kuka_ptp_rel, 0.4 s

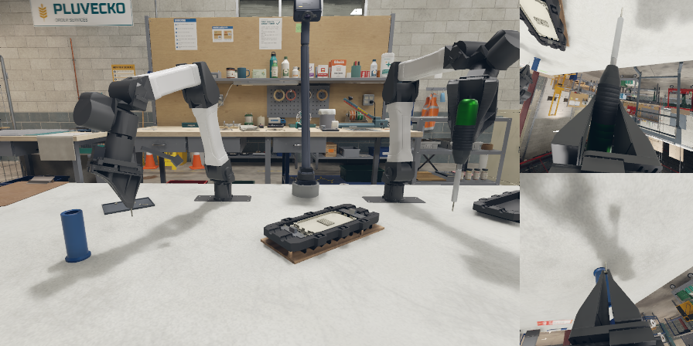R joints -26 17 89 55 91 23, 418 -455 104, 29 -15 -95, 73 67 12, 6. L joints -12 -9 95 54 48 -38, 405 275 255, 61 -56 -56, 68 73 1, 35. Camera 1019 -143 312, -97 -3 -22, -3 100 0

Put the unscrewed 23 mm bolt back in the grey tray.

R: PTP_REL {A1 -12.47, A2 -3.84, A3 6.52, A4 -4.68, A5 -2.23, A6 -10.02}
R: GRIP(0.0)
L: GRIP(24.9)
